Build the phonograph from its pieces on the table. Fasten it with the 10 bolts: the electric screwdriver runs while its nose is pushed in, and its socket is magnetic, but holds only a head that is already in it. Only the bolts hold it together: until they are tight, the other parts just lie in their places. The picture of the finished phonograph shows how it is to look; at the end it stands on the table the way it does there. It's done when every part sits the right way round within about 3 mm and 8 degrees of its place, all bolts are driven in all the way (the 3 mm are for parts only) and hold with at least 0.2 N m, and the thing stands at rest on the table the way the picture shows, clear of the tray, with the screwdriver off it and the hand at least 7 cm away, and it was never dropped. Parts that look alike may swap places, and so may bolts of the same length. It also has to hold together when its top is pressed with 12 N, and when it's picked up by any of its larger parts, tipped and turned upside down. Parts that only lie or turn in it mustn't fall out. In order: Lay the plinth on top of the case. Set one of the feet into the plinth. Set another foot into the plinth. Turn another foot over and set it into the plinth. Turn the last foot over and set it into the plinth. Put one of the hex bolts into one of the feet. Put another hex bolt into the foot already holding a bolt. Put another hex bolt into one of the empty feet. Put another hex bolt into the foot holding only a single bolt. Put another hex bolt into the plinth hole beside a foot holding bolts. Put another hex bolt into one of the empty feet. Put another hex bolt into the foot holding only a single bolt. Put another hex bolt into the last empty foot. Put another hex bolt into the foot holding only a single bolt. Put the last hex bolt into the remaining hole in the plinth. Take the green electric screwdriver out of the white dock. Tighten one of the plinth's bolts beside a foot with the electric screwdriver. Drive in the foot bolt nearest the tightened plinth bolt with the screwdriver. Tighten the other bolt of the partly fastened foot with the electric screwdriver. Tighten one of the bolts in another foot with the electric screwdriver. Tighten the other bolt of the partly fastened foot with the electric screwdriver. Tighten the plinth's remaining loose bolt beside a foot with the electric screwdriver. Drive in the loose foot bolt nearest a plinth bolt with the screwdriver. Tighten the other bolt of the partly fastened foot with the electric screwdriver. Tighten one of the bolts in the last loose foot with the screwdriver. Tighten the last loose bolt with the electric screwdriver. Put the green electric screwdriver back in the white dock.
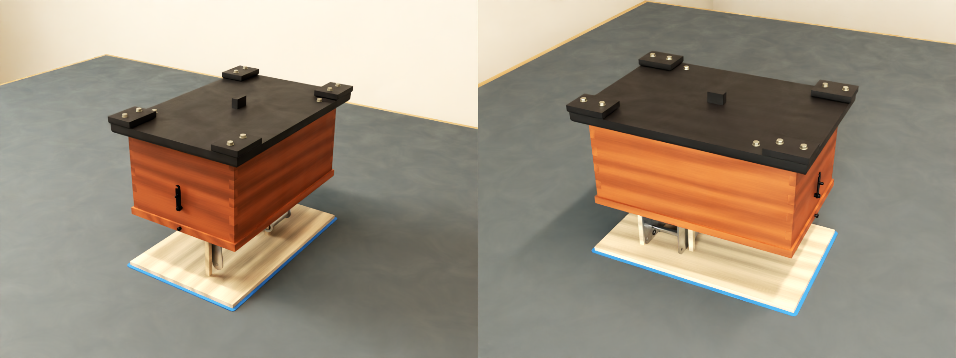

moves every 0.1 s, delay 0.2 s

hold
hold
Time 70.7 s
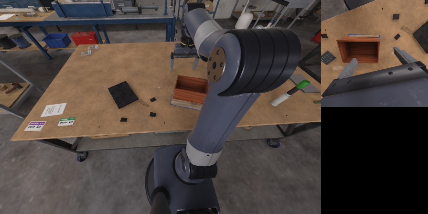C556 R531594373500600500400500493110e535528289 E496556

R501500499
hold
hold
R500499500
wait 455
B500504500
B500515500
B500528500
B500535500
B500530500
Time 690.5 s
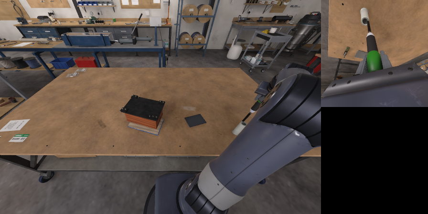C545 R643598361532587537424500565035e564531281 E500545

R457487529500488500500
R454486528500487500500
R453487525500487500500
R453489523500487500500
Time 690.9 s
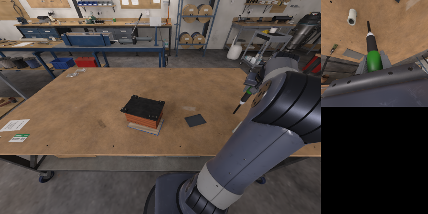C545 R627591373526587542415500552035e560531282 E500545

R451489521500486501500
R448488519500486501500
R448488515500487500500
R447488513500486500500
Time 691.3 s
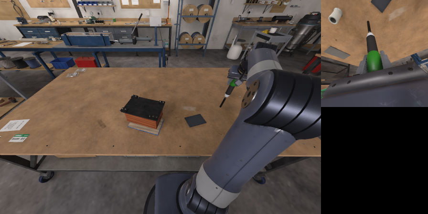C545 R605586383516587546406500533035e555530282 E500545

R448489510500486501500
R448490507500486501500
R449490504501487500500
R448491501501486500500
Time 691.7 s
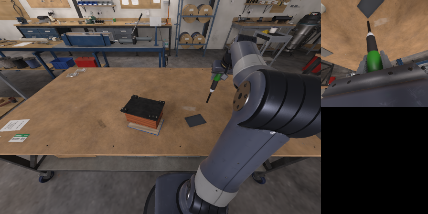C545 R582582390506587548401500513035e550529282 E500545

R449491498500486500500
R448491496500486501500
R447491493500486501500
R447492490500485500500
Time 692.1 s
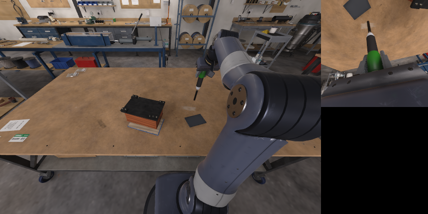C545 R559578391496587549400500492035e546528279 E500545

R448492487500485500500
R450492484500486501500
R451493481500485501500
R451494478500485500500
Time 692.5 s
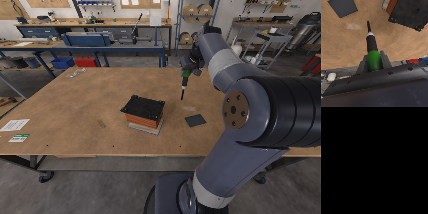C545 R536575387485587547404500470035e542527275 E500545

R451495476500485500500
R451496474500485500500
R453498472500485501500
R456499470500485501500
